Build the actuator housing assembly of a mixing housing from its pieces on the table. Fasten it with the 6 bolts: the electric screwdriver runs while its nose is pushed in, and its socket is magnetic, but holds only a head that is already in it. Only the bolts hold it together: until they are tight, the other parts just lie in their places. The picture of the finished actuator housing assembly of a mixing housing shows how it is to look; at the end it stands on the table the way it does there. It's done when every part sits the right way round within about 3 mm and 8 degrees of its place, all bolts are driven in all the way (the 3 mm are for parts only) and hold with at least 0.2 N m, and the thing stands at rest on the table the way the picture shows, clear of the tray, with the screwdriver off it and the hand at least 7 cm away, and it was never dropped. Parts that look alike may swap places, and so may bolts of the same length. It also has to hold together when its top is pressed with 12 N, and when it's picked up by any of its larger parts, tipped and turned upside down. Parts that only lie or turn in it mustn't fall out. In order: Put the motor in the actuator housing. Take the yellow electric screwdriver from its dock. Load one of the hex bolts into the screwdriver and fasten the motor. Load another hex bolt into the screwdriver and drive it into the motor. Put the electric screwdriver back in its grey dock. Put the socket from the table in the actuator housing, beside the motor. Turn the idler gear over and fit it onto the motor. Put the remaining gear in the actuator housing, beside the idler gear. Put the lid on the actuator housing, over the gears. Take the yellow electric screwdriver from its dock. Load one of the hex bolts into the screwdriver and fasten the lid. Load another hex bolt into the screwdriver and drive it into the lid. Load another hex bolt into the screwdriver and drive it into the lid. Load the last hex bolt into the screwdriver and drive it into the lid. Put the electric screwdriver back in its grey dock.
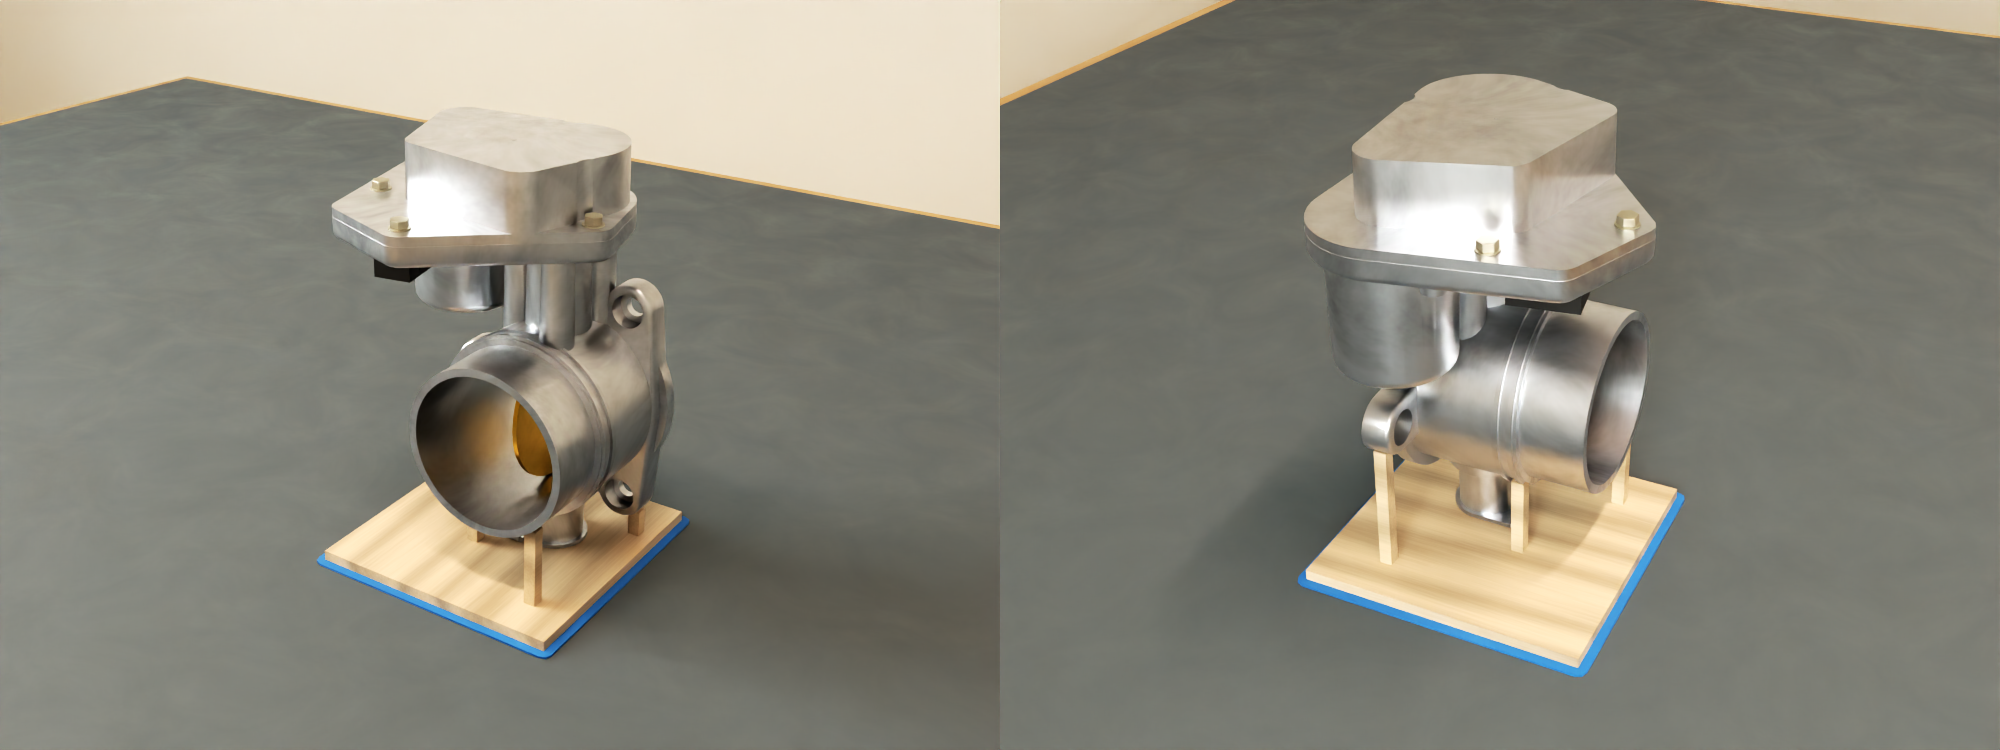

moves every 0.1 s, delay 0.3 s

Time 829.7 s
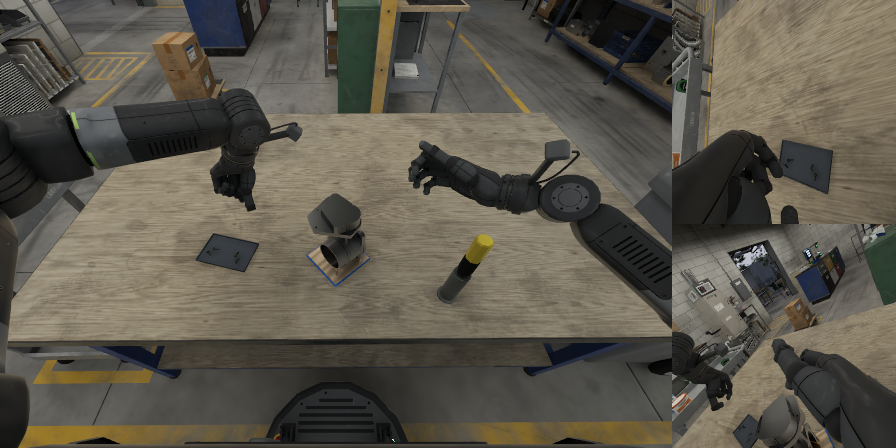C551 R538580340405529489487496599000t565595580i523580605m505584611r487578606l468568591e626581251 L445608355495589454550463422014t517475607i517435608m506457574r490459566l479461560e400542307 E500550

R534517482497505514500 L493515502487524488500t500495496i501510495m500500497r500500498l500500498
R524527487498504510500 L492514502488525487500t501488494i503515492r500500497
R512533493 L492515501489525486500t502486494m500500497r500500497l501500497
R503534497 L492515501491526485500t500503503i498491504m500500503r500501502l500500502
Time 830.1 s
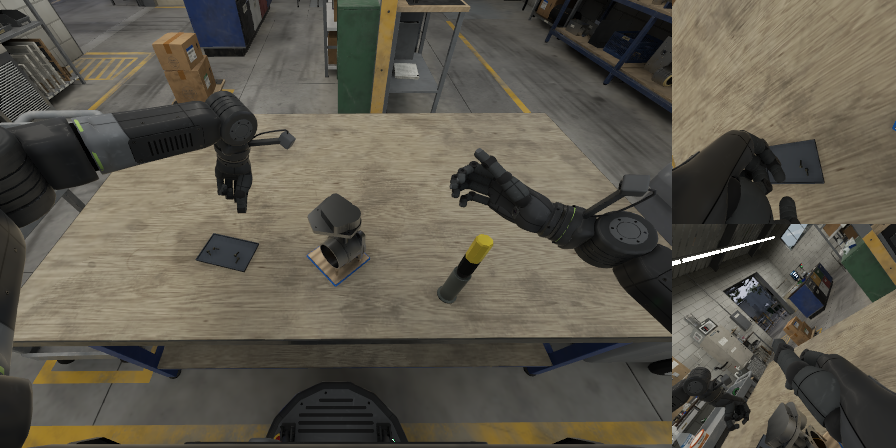C551 R554580332400507498498499600000t565595580i523580605m505584611r487578606l468568591e625585233 L443614356490580440520443420008t517471606i518439607m506457574r490459566l479461559e400546307 E500550

R499528500 L492515502493525484500t499506503m500500503r500500502l500500502
R498522500 L491515501494525483500t499506504r500500502
R499512500 L490516500496525482500r500500501
L491516500498526481500t500501501e500514498
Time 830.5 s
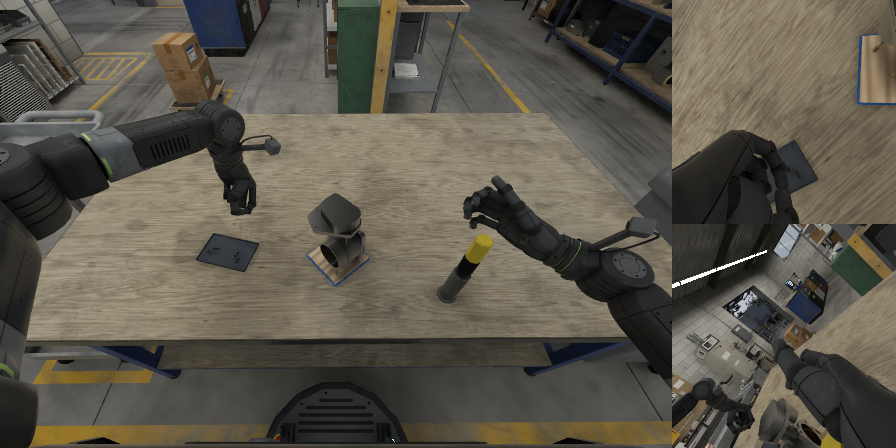C551 R559592330400501501501500600000t565595580i523580605m505584611r487578606l468568591e619595229 L440619356483573434482432429000t518464604i520444605m506457573r490460564l479461558e401553307 E500550

R500500499500500500500 L491515500500525481500
L491514500501524481500
L491515499503523480500
L491514499505523479500
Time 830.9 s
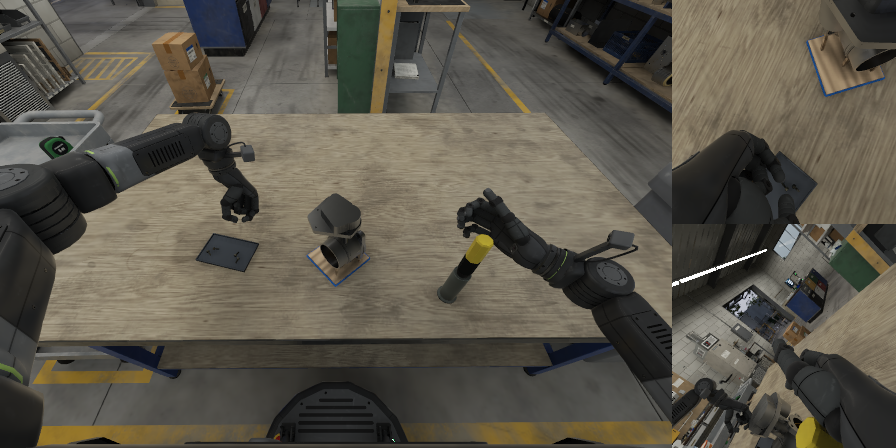C551 R559596330400501500500500600000t565595580i523580605m505584611r487578606l468568591e617597229 L437626357479574437445437445005t517468607i518438607m506457574r490460566l479461559e401559306 E500550

L491515498507522479500
L490515497509522479500
L489516497512520479500
L489515498514519479500
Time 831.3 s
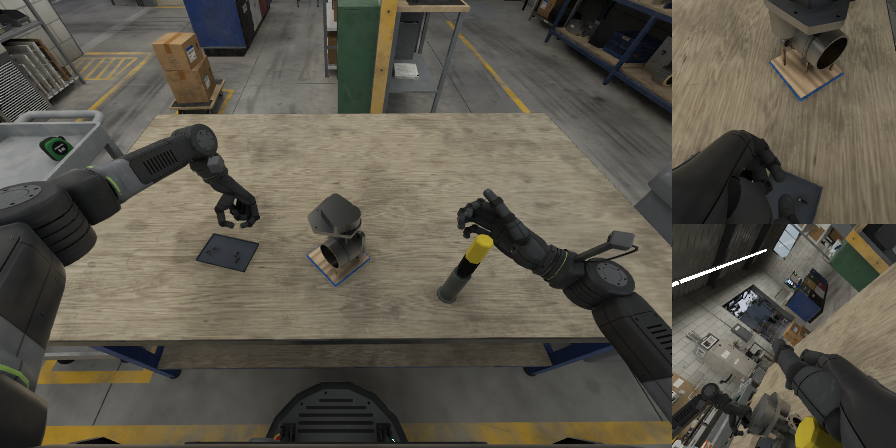C551 R559597330400501500500500600000t565595580i523580605m505584611r487578606l468568591e617597229 L434632357482583447416458465005t517468606i518438607m506457574r490460566l479461559e401565305 E500550

L488516498515518480500
L488518498516517482500
L490525498513512486500
R499499500 L495530499508507491500
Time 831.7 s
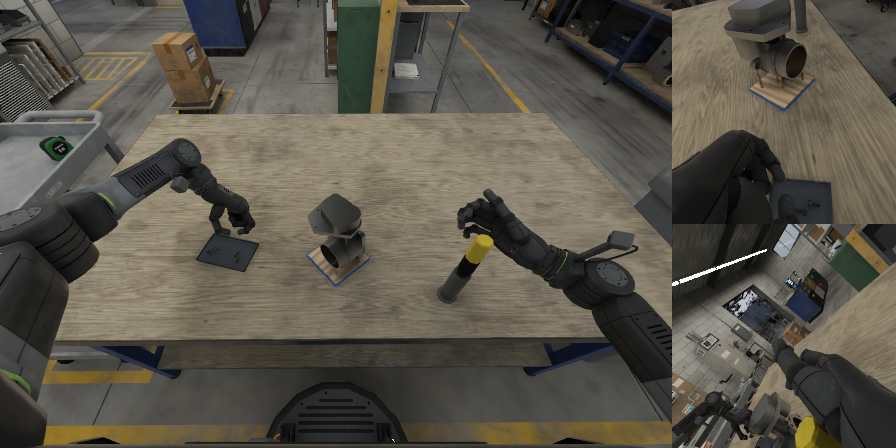C551 R559597330400501500500500600000t565595580i523580605m505584611r487578606l468568591e617597229 L430638357494593464402488485005t517468606i518438607m506457574r490460566l479461559e398572301 E500550

L498531499503503496500
L500525500
L500515499
R500499499
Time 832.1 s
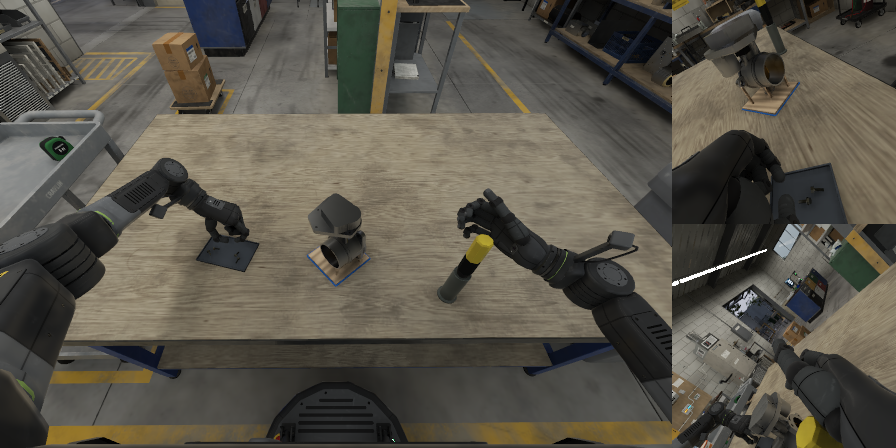C551 R559596330400501500500500600000t565595580i523580605m505584611r487578606l468568591e617597229 L428648358506597478400506499005t517468606i518438607m506457574r490460566l479461559e401579300 E500550

hold
hold
hold
hold
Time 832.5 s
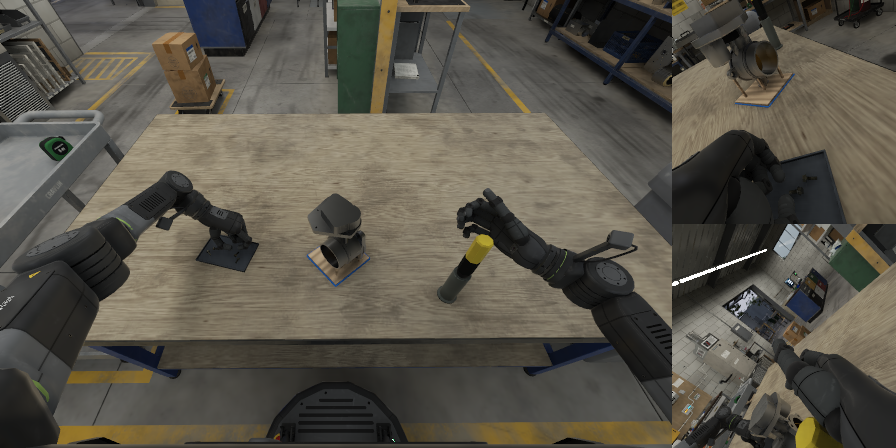C551 R559597330400501500500500600000t565595580i523580605m505584611r487578606l468568591e617597229 L428654357507597479400507499005t517468606i518438607m506457574r490460566l479461559e404581300 E500550

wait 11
R499505499
R498512499
R496515496
R493512492
R491508488
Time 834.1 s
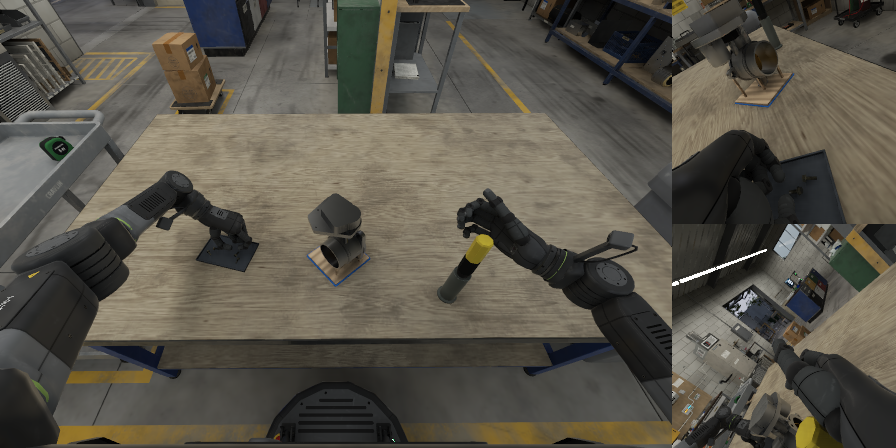C551 R559597330400501500500500600000t565595580i523580605m505584611r487578606l468568591e617597229 L428654357506597479400506499005t517468606i518438607m506457574r490460566l479461559e404581301 E500550

R489503486
R490500486
R491499487
R494499491
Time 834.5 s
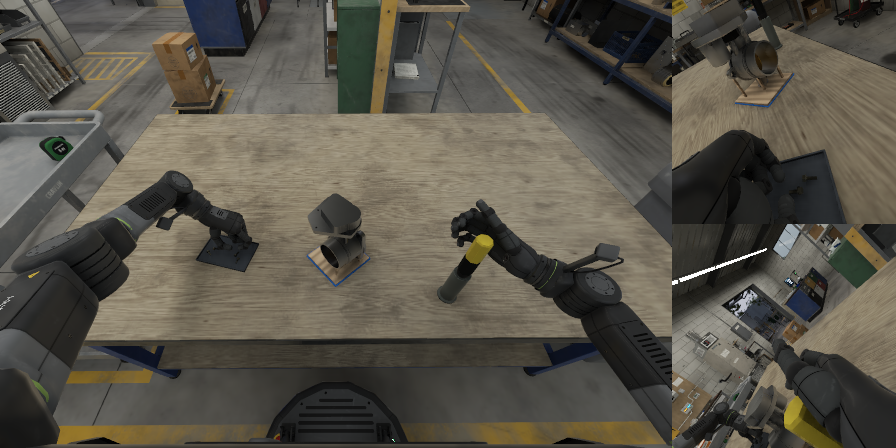C551 R557602328400501500500500600000t565595580i523580605m505584611r487578606l468568591e614600226 L428654357506597479400506499005t517468606i518438607m506457574r490460566l479461559e404581300 E500550

hold
hold
hold
hold
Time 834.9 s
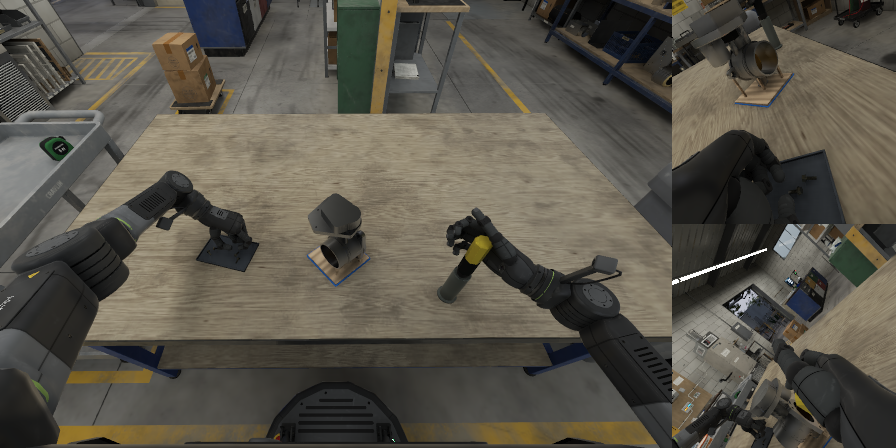C551 R553602323400501500500500600000t565595580i523580605m505584611r487578606l468568591e614600222 L428654357506597479400506499005t517468606i518438607m506457574r490460566l479461559e404581301 E500550

Ri500488494m500487493r500488493
Ri500487493m500485492r500487492
Ri499488492m500486492r501487492
Ri499490491m500488490r501489490
Ri500491490m500490490r501490490
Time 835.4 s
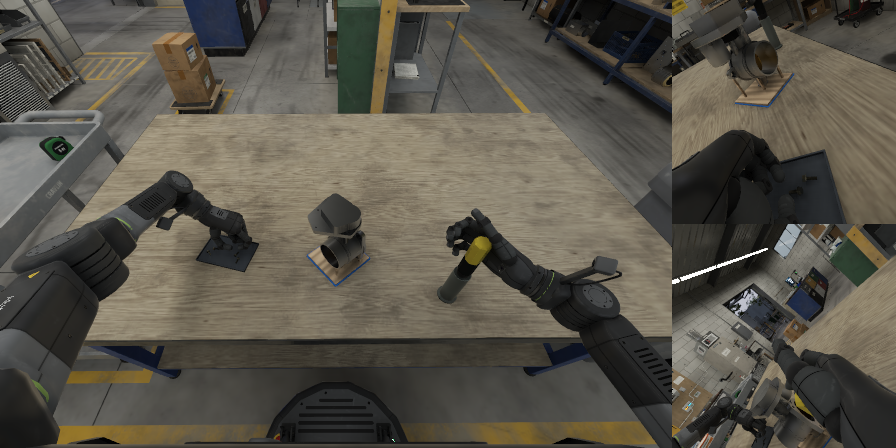C551 R553602323400501500500500600000t565595580i523577603m505581609r487575604l468568591e614600222 L428654357506597479400506499005t517468606i518438607m506457574r490460566l479461559e404581301 E500550

Ri500492490m501492489r500492489
Ri500494490m501493489r500494489
Ri500494490m500493488r500494489
Ri500499499m500493488r500496494
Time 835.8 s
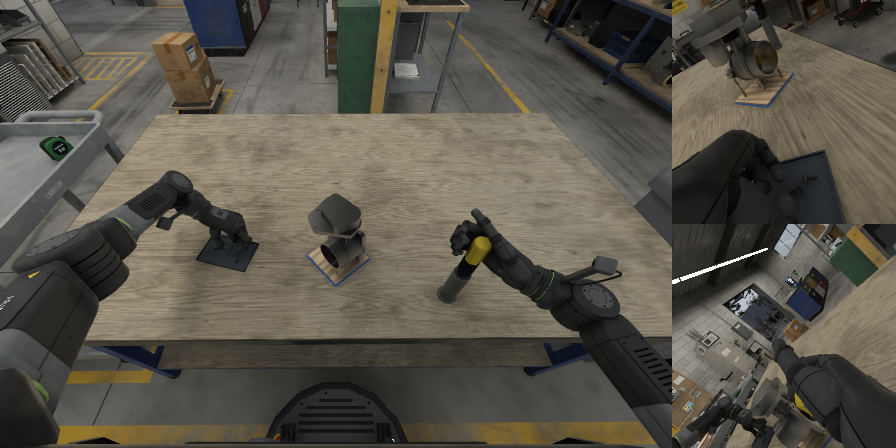C551 R553602323400501500500500600000t565595580i522559589m505561594r488556589l468568591e614600222 L428654357506597479400506499005t517468606i518438607m506457574r490460566l479461559e404581300 E500550

Ri500502503m500494488r500501502
Ri500500499m500498497r500500499l501495496
Ri500500499m500500499r500500499
R498499499i500499498m500500499l500495497
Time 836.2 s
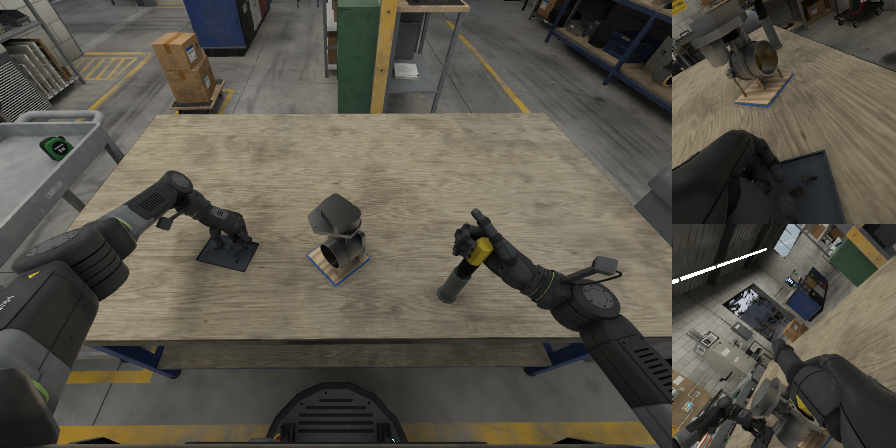C551 R553602323400501500500500600000t565595580i522554582m505552580r488550580l468568591e614600222 L428654357506597479400506499005t517468606i518438607m506457574r490460566l479461559e404581301 E500550

Ri500499498r500499498l500496498
Ri500499497m500499497l500496498
Ri500499497r500499497l501497498
Ri500499497l501497498
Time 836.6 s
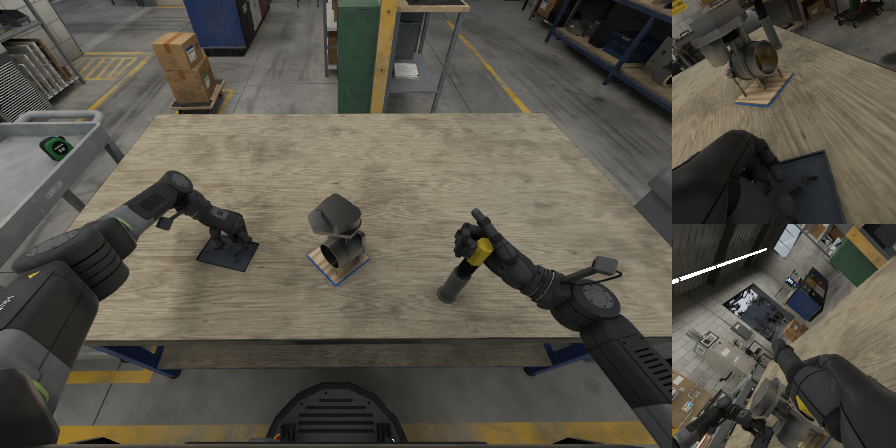C551 R553602323400501500500500600000t565595580i522554581m505551580r488551580l469563587e614600222 L428654357506597479400506499005t517468606i518438607m506457574r490460566l479461559e404581300 E500550

Rm500499497
Ri500499497
Rm500499497r500499497l500499499
Ri500499497l500499499
Rm500499497
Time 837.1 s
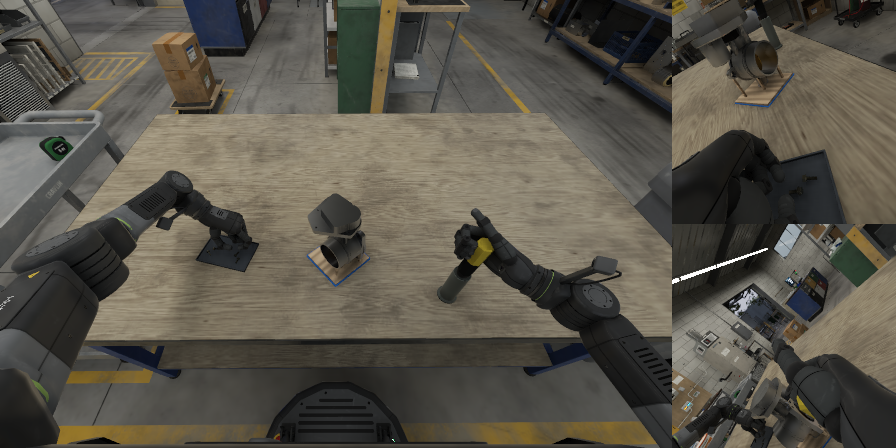C551 R553602323400501500500500600000t565595580i522553579m505550579r488550579l470558584e614600222 L428654357506597479400506499005t517468606i518438607m506457574r490460566l479461559e404581300 E500550

Ri500499497l500499499
Rm500499497r500499497
Rl500499499
Ri500499497l500499499
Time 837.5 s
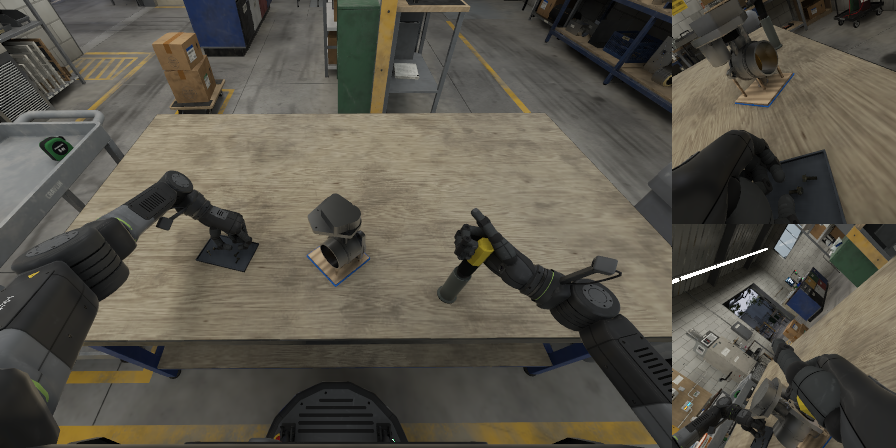C551 R553602323400501500500500600000t565595580i522552578m505550579r488550579l470557583e614600222 L428654357506597479400506499005t517468606i518438607m506457574r490460566l479461559e404581300 E500550

Rm500499497
Rl500499499
hold
Ri500499497r500499497l500499499
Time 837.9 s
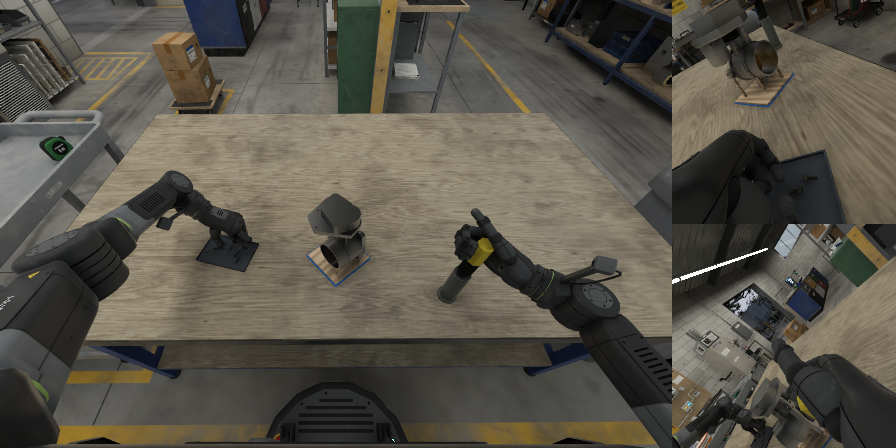C551 R553602323400501500500500600000t565595580i522552577m505549578r488549578l470556582e614600222 L428654357506597479400506499005t517468606i518438607m506457574r490460566l479461559e404581300 E500550

hold
Rl500499499
Rm500499497
hold
Rl501499499
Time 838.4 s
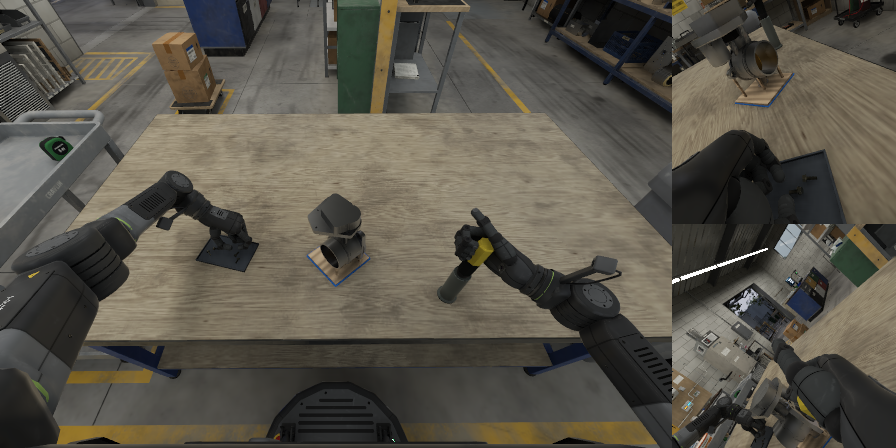C551 R553602323400501500500500600000t565595580i522551577m505549578r488549578l470555580e614600222 L428654357506597479400506499005t517468606i518438607m506457574r490460566l479461559e404581300 E500550

hold
Rl500499499
Rl500499499
hold
Rl500499499
L500502497
Rl500499499 L501504494
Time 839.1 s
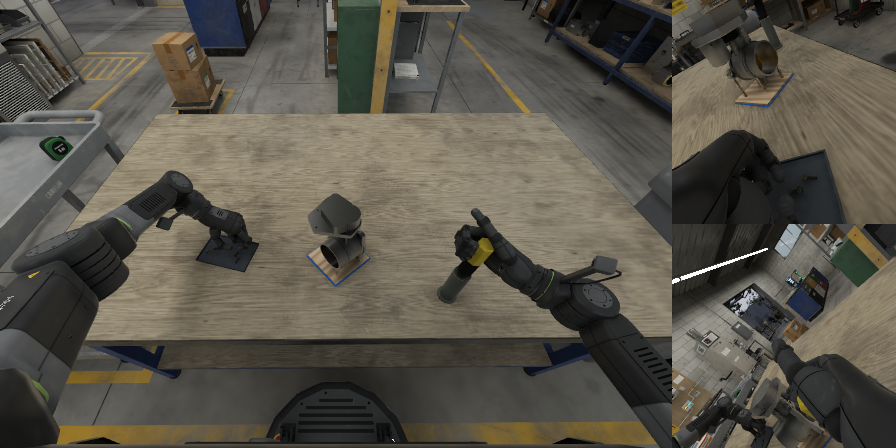C551 R553602323400501500500499600000t565595580i522551577m505549578r488549578l470554579e614600222 L428654357506597479400506499005t517468606i518438607m506457574r490460566l479461559e404581300 E500550

L501507494
Rl500499499 L500507497501500500500
Ri500499497 L499505499
hold
Rm500499496
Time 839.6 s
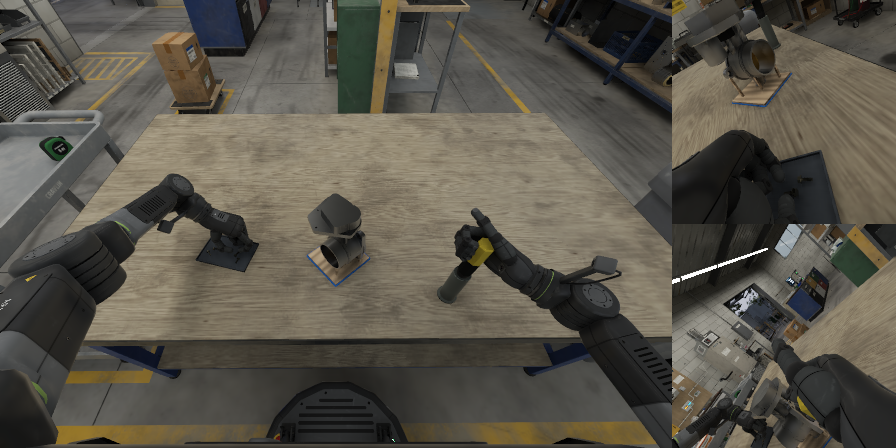C551 R553602323400501500500499600000t565595580i522551577m505549578r488549578l470554578e614600222 L428656356506597478400506499005t517468606i518438607m506457574r490460566l479461559e403582299 E500550

Rr500499497 L500499499
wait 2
L499501499
L499503499
L500504499
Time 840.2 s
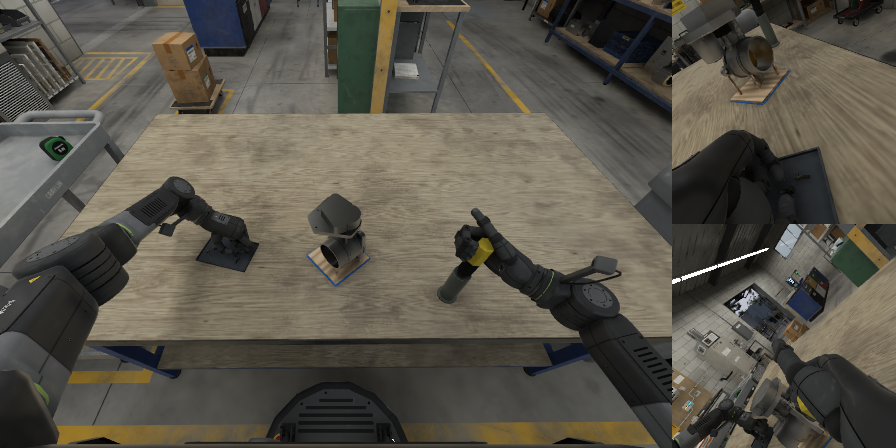C551 R553602323400501500500499600000t565595580i522551577m505548578r488548578l470553578e614600222 L428657356506598479400506499005t517468606i518438607m506457574r490460566l479461559e403582299 E500550

L500503499
hold
L500501499t500500501i500501501
Lt500500501i499500500
